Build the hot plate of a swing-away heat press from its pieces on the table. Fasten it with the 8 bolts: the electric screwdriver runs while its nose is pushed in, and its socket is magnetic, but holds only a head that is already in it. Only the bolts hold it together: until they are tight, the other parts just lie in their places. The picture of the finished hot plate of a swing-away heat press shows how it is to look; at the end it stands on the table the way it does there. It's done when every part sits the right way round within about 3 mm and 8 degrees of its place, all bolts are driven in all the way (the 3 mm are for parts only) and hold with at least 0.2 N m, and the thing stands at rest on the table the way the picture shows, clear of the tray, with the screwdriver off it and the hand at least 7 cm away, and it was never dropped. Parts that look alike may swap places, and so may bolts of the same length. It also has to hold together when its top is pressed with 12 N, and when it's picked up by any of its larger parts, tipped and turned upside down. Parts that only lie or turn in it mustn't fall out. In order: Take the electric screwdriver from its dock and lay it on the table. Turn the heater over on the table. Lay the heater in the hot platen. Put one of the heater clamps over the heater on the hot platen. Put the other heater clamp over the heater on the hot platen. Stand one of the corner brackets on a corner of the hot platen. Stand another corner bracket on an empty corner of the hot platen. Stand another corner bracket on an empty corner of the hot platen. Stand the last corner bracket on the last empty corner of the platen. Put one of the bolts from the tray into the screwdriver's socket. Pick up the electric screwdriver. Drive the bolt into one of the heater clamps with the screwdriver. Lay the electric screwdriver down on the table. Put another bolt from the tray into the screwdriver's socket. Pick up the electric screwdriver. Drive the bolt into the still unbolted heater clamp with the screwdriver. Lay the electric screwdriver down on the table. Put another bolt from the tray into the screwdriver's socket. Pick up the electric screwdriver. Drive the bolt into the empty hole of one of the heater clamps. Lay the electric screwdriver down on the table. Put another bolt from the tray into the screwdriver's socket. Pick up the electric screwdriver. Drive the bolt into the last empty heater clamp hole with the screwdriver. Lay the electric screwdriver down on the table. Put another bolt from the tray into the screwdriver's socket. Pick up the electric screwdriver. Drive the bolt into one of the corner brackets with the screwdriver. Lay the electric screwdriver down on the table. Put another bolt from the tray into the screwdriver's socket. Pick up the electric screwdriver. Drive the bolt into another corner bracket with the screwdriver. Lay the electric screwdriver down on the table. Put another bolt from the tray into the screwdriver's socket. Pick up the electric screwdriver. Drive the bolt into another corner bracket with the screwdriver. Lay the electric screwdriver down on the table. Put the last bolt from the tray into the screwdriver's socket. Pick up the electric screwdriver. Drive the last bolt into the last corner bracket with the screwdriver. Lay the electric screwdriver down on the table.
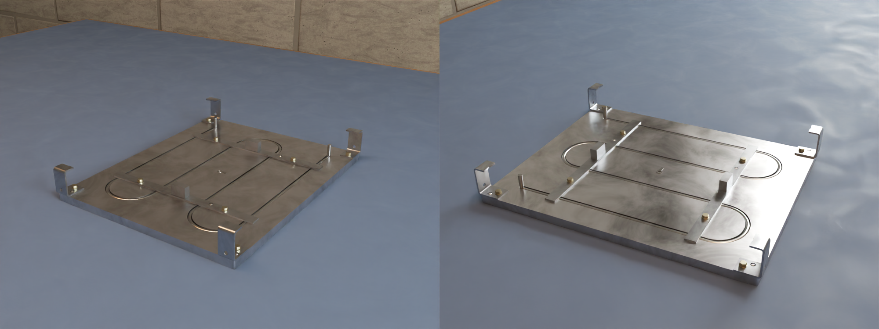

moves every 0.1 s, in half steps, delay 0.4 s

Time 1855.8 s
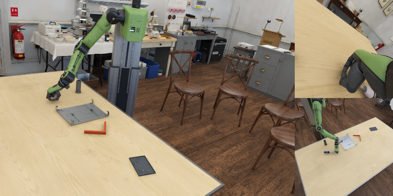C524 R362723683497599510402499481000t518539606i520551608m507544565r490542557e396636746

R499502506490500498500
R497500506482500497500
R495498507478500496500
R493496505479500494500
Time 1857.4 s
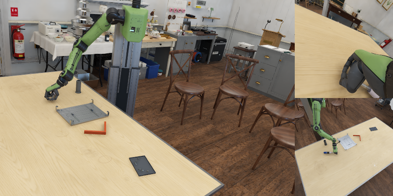C524 R358723683500599490402498482000t518538606i520551608m507544565r490542557e391633752

hold
hold
hold
hold
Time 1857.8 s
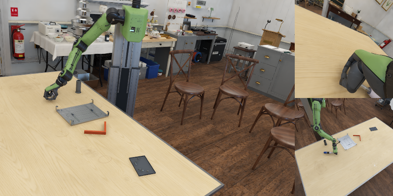C524 R357723682500599490402498482000t518538606i519551608m507544565r490542557e391633752

hold
R500500500
R501500496502500500500
R501500494504500501500
R503500492504500501500
R503500492504500501500
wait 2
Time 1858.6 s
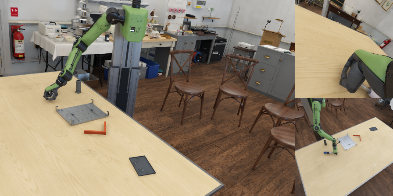C524 R357723682499600491402498482000t518538606i519551608m507544565r490542557e391633751

hold
hold
hold
Rt501502499i501497498
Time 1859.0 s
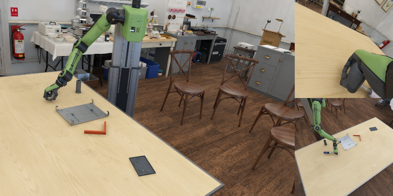C524 R357723681499600493402497482000t517539606i519551608m507544565r490542557e392634749

Rt500501500i500499500
Rt500499500i500501500
Rt500497500i500503500
Rt500495501i500504500
Rt500494501i499508500m500500502r500499502
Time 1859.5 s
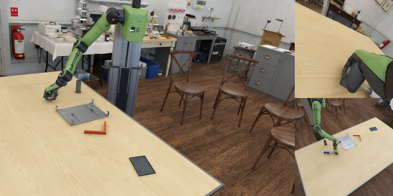C524 R357723681499600493402497482000t517539606i520551608m507544565r490542557e392634749

Rt500498500m500499505r500499505
Rm500500506r500499505
Rm499500506r500499506
hold
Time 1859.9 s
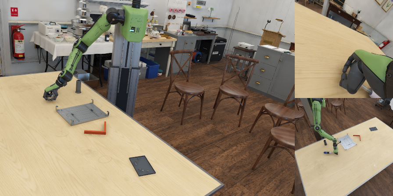C524 R357723681499600493402497482000t517535606i520555608m507544565r490542557e392634749

Rm500500503
Rr500500501
Rm500500501r500500501
hold
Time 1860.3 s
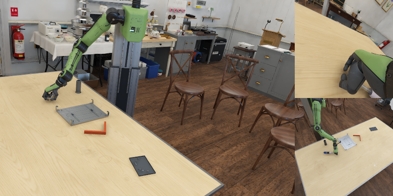C524 R357723681499600493402497482003t517534606i519560608m506544572r490540564e392634749

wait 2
R500492500500500502500
R502482502
R499470506497500504500
R498460510497500506500
R497458518497498506500
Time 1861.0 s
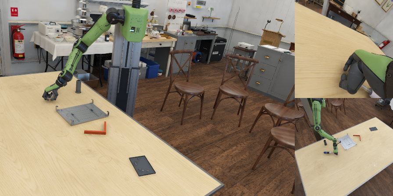C524 R357723681499600493402497482003t517534606i519560608m506544574r490540566e392634749

R498460524497498506500
R500468524
R501478518499500504500
R500490510500500502500
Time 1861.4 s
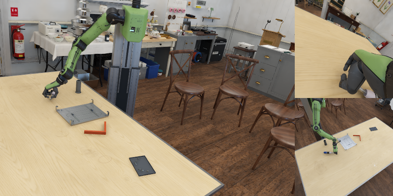C524 R357717682496600492402494482003t517534606i519560608m506544574r490540566e389630753

R499496504
hold
hold
hold
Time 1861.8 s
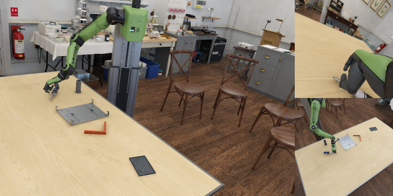C524 R357710687493599490402491481003t517534606i519560608m506544574r490540566e383624758

hold
hold
hold
hold
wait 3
